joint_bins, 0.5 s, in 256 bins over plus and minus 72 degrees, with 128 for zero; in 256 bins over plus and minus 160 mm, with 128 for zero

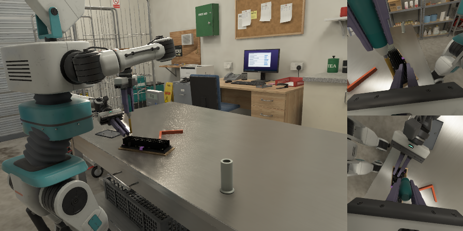R joints 98 17 -96 100 -83 85 -18, 409 -17 184, 0 0 -100, 98 18 0, 30. L joints 51 43 -81 99 -58 42 -79, 367 -18 76, -15 -87 -47, -98 18 0, 12. Torso joints 363. Base. Camera -490 -983 472, 77 59 -25, 59 -80 -6

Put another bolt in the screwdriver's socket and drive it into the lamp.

124 127 125 128 123 124 129 0 126 126 128 125 128 128 125 23 128 128 128 128
